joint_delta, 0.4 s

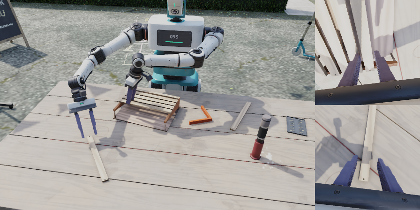R joints 68 42 -61 50 -92 60 145, 704 -348 58, 48 32 -82, 55 -83 0, 50. L joints 84 -16 -85 59 -91 80 152, 423 -210 91, -5 -23 -97, 98 -22 0, 35. Torso joints 293. Base. Camera 1597 128 875, -82 -13 -56, -16 99 0

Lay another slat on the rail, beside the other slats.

R490458496440498477471500
